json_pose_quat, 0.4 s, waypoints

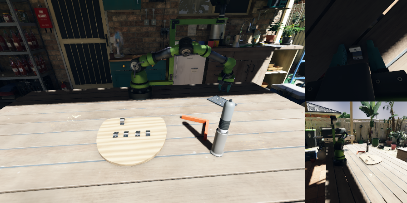R 18 596 23, -31 22 -93, 58 81 0, 43. Camera 906 29 422, -88 5 -47, 7 100 -2
{"arm": {"position": [0.018, 0.596, 0.023], "rotation": [0.183, -0.301, -0.934, -0.061], "gripper": 0.043}}

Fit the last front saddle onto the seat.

{"arm": {"rotation": [0.182, -0.300, -0.934, -0.062], "gripper": 0.035}}
